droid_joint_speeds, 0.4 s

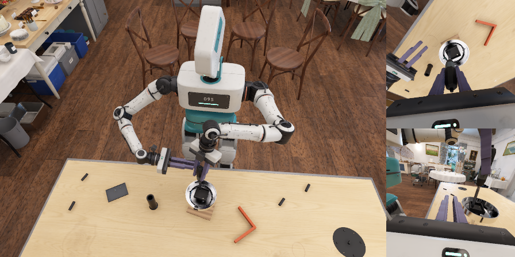R joints 29 55 -47 106 141 -51 91, 393 -55 973, -1 99 -12, 100 1 0, 14. L joints 100 18 -80 94 87 -90 46, 495 -1 1071, 26 -15 -95, 50 87 0, 30. Torso joints 369. Base. Camera 1000 79 2026, -62 -12 -77, -15 99 -3

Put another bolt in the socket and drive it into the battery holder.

[0.00, 0.00, 0.00, -0.01, 0.00, 0.00, 0.00, 0.89, -0.02, 0.01, -0.01, 0.02, -0.02, 0.01, 0.01, 1.00, 0.000, 0.000, 0.000, 0.000]
